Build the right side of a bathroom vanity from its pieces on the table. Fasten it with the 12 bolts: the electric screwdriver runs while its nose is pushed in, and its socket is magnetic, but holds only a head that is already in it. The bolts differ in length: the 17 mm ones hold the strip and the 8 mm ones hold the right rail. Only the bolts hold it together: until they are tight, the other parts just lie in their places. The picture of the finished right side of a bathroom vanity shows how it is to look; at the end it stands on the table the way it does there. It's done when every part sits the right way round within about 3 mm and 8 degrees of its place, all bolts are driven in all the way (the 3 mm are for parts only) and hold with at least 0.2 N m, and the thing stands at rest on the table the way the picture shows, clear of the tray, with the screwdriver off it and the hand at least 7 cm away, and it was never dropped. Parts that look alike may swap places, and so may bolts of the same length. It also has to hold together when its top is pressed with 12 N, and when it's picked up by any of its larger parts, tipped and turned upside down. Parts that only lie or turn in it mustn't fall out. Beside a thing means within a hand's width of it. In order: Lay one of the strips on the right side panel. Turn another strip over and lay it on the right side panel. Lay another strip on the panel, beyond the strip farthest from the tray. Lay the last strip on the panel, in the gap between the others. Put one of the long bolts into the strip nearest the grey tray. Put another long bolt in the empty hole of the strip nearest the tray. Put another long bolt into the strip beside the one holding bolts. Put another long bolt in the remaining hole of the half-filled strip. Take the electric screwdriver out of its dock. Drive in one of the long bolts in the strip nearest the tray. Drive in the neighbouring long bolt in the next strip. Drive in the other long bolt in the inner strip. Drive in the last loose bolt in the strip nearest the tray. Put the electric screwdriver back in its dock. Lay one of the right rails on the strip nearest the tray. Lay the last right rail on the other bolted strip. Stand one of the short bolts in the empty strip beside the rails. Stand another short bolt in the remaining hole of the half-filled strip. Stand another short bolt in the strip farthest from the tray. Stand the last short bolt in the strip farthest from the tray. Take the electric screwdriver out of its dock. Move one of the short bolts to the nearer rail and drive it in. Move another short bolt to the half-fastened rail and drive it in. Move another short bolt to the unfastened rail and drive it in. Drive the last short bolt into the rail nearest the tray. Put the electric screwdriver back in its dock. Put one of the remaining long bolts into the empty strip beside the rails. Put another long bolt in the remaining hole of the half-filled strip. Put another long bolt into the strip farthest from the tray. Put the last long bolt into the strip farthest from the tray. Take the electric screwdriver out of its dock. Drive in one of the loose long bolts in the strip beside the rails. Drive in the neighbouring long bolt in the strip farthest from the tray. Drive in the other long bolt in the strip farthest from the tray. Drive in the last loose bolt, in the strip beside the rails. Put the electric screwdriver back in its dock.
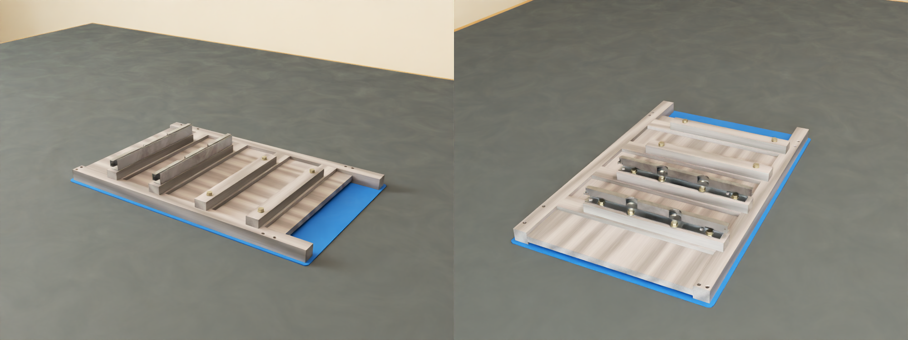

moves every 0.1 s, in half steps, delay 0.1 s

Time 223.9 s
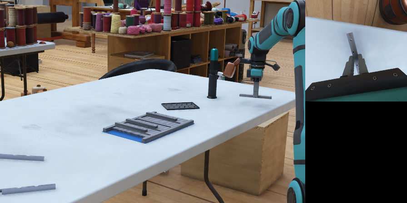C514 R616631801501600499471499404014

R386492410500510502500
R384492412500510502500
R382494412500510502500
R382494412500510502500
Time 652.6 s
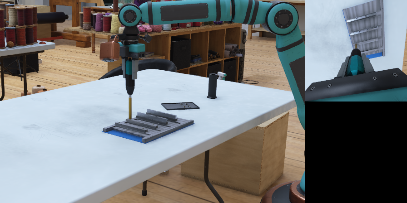C514 R480594713502600500580499439033

R526454500
R546460503
R570472504
R588482507
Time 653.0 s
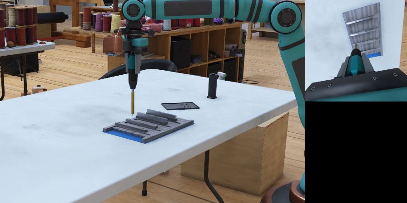C514 R484589713501600500580499439033

R598490506
R600494507
R592496505
R578502503
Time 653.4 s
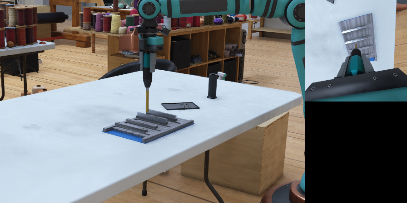C514 R498588714501600500580499439033

R552510502
R530514500
R514512500
R506504501
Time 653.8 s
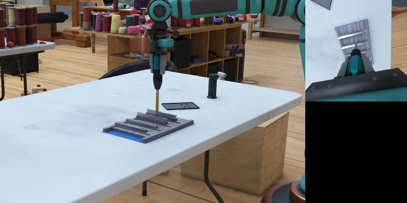C514 R506590714501600500580499439033

hold
hold
hold
hold
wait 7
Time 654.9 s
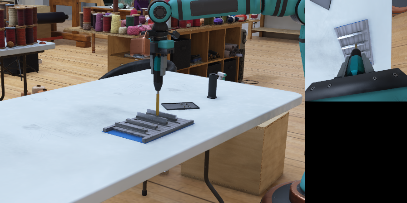C514 R506591714501600500580499439033

hold
hold
hold
hold
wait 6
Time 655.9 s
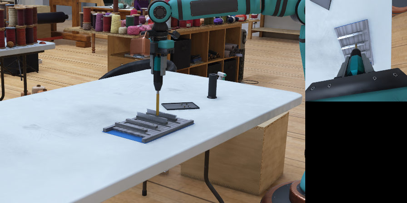C514 R506591714501600500580499439033

hold
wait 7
R502496500
R500498498
R498502498
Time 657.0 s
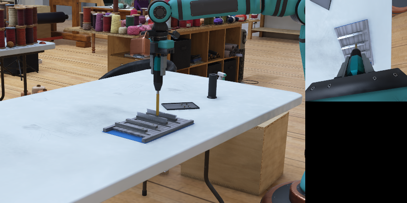C514 R506591714501600500580499439033

R498504498
hold
R500500498
R502500498
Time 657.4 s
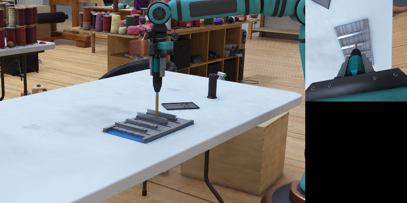C514 R505592714501600500580499439033

R502500498
R502502500
R502502500
R502504500
R502506500
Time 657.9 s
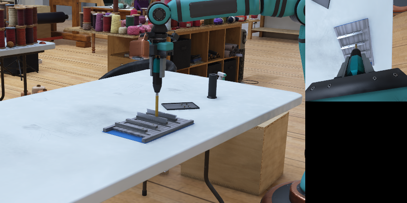C514 R505592714501600500580499439033

hold
R502504500
R502502500
hold
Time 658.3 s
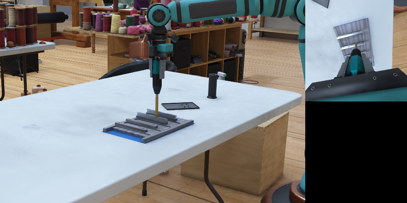C514 R505594714501600500580499439033

R502500500
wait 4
R502500500
hold
hold
hold
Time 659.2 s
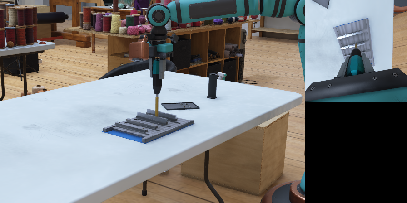C514 R505594714502600500580499439033

hold
R504500501
hold
hold
R502500500
R502502500
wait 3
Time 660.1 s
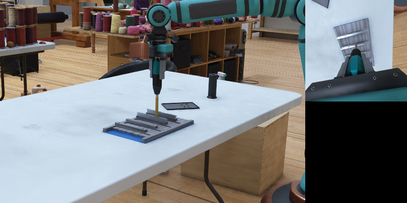C514 R505594714501600500580499439033

hold
hold
hold
hold
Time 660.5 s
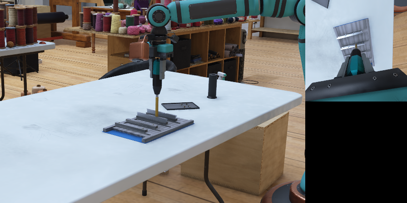C514 R505594714501600500580499439033

R502502500
hold
hold
hold
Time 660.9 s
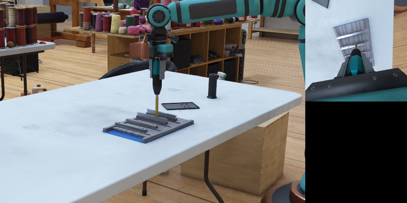C514 R505594714501600500580499439033

hold
R502502500
hold
hold
